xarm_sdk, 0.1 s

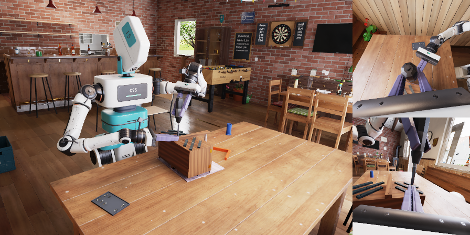R 508 33 983, 42 90 -12, 90 -43 0, 1. L 515 33 1118, 14 -55 -82, -97 -25 0, 34. Base. Camera 1385 -744 1457, -72 63 -30, 65 76 4
right.set_servo_cartesian([508.0, 32.9, 983.0, -178.6, -83.1, 63.4])
right.set_gripper_position(10)
left.set_servo_cartesian([515.1, 32.5, 1117.7, 180.0, -34.8, -75.3])
left.set_gripper_position(227)
base.move(0.0, 0.0, 0.0)

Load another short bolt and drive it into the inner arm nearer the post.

right.set_servo_cartesian([507.4, 33.5, 986.4, -177.6, -83.8, 62.4])
right.set_gripper_position(0)
left.set_servo_cartesian([514.6, 33.0, 1116.7, 180.1, -34.7, -75.5])
left.set_gripper_position(161)
